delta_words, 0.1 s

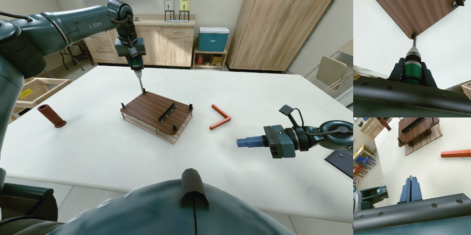R 220 345 224, -82 53 24, 45 32 83, 2. L -191 227 579, -5 94 34, -99 1 -16, 37. Base. Head 6 45. Camera 443, 0 71 71, 100 0 0

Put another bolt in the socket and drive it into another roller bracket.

R left 48 up 6 tipaway 8 ccw 4 tipleft 4 close 2 L down 7 away 1 tipaway 0 close 37 B500500500 E501501
